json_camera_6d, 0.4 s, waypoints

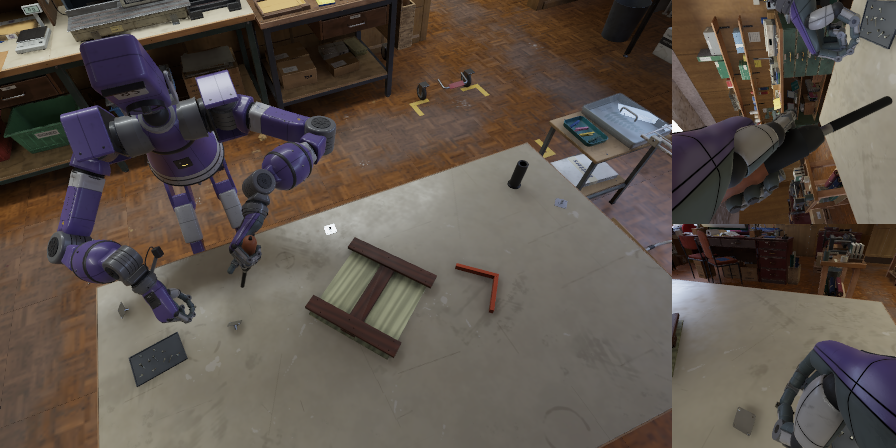R -392 235 1081, 48 31 82, 33 81 -49, 0, tips 18 40 106, 19 52 108, 6 44 65, -10 42 57. L -185 117 949, 51 86 -7, 78 -42 47, 0, tips 65 -96 78, 22 -33 77, 6 -29 70, -10 -29 67. Base. Camera 1119, -5 -61 -79
{"right": {"position": [-0.392, 0.235, 1.081], "rotation": [0.816, -0.504, -0.285, 0.327, 0.807, -0.491], "gripper": 0.000, "thumb": [0.018, 0.040, 0.106], "index": [0.019, 0.052, 0.108], "middle": [0.006, 0.044, 0.065], "ring": [-0.010, 0.042, 0.057]}, "left": {"position": [-0.185, 0.117, 0.949], "rotation": [-0.372, 0.293, 0.881, 0.778, -0.419, 0.468], "gripper": 0.000, "thumb": [0.065, -0.096, 0.078], "index": [0.022, -0.033, 0.077], "middle": [0.006, -0.029, 0.070], "ring": [-0.010, -0.029, 0.067]}, "base": [0.000, 0.000, 0.000]}

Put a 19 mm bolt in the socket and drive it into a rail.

{"right": {"position": [-0.354, 0.215, 1.089], "rotation": [0.669, -0.568, -0.480, 0.432, 0.822, -0.371], "gripper": 0.000, "thumb": [0.019, 0.043, 0.105], "index": [0.020, 0.049, 0.106], "middle": [0.006, 0.044, 0.065], "ring": [-0.010, 0.042, 0.057]}, "left": {"position": [-0.182, 0.121, 0.949], "rotation": [-0.517, 0.252, 0.818, 0.765, -0.292, 0.574], "gripper": 0.000, "thumb": [0.065, -0.096, 0.079], "index": [0.022, -0.032, 0.071], "middle": [0.005, -0.031, 0.064], "ring": [-0.011, -0.031, 0.061]}, "base": [0.000, 0.000, 0.000]}
